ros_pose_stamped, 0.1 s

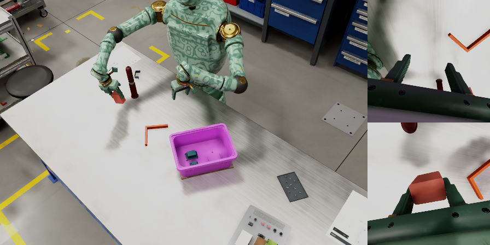R 601 -198 149, -19 20 -96, -22 95 24, 54. L 465 152 221, -4 -23 -97, 89 -46 7, 70. Base. Camera 1486 947 1521, -51 -39 -76, -56 83 -6
right_pose: {position: {x: 0.6006, y: -0.1977, z: 0.1494}, orientation: {x: 0.123, y: -0.983, z: -0.111, w: 0.085}}
right_gripper: {position: 0.0540}
left_pose: {position: {x: 0.4650, y: 0.1518, z: 0.2209}, orientation: {x: 0.851, y: 0.512, z: -0.076, w: 0.089}}
left_gripper: {position: 0.0703}
base: {forward: 0.0000, left: 0.0000, turn_left: 0.000}

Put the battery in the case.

right_pose: {position: {x: 0.6105, y: -0.1576, z: 0.1760}, orientation: {x: 0.244, y: -0.952, z: -0.172, w: 0.064}}
right_gripper: {position: 0.0428}
left_pose: {position: {x: 0.4864, y: 0.1295, z: 0.2491}, orientation: {x: 0.904, y: 0.382, z: -0.098, w: 0.162}}
left_gripper: {position: 0.0802}
base: {forward: 0.0000, left: -0.0002, turn_left: 0.000}
